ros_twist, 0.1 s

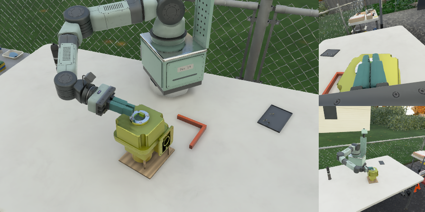R 323 356 237, -70 69 -18, 70 71 -1, 6. Camera 514 995 810, -32 -69 -65, -91 42 0

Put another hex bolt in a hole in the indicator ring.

twist: {linear: {x: 0.005, y: -0.002, z: -0.017}, angular: {x: 0.00, y: 0.00, z: 0.00}}
gripper: {position: 0.000}
